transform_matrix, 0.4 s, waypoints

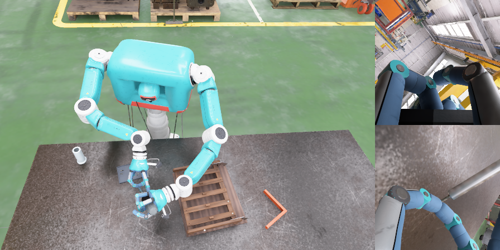R 597 84 112, 73 11 -68, 52 -73 44, 0, tips 0 -4 112, 93 0 111, 0 5 112, -93 0 112. L 736 121 206, 64 -77 0, 76 63 -19, 0, tips 0 3 115, 6 0 78, 0 -11 77, -8 0 77. Base. Camera 1047 340 1105, -65 -8 -76, -18 98 4
right matrix: 0.452 0.518 0.726 0.597 0.671 -0.734 0.106 0.084 0.587 0.440 -0.679 0.112; gripper: 0.000; thumb: 0.000 -0.004 0.112; index: 0.093 0.000 0.111; middle: 0.000 0.005 0.112; ring: -0.093 0.000 0.112
left matrix: -0.144 0.756 0.639 0.736 -0.116 0.628 -0.770 0.121 -0.983 -0.185 -0.003 0.206; gripper: 0.000; thumb: 0.000 0.003 0.115; index: 0.006 0.000 0.078; middle: 0.000 -0.011 0.077; ring: -0.008 0.000 0.077
base: 0.000 0.000 0.000

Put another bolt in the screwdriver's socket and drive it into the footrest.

right matrix: 0.452 0.515 0.728 0.597 0.669 -0.736 0.105 0.085 0.590 0.440 -0.677 0.112; gripper: 0.002; thumb: 0.000 -0.009 0.111; index: 0.096 0.000 0.109; middle: 0.000 0.009 0.112; ring: -0.096 0.000 0.109
left matrix: -0.146 0.755 0.640 0.735 -0.110 0.630 -0.769 0.121 -0.983 -0.182 -0.009 0.206; gripper: 0.003; index: 0.019 0.000 0.017; middle: 0.002 -0.023 0.017; ring: -0.021 -0.002 0.017
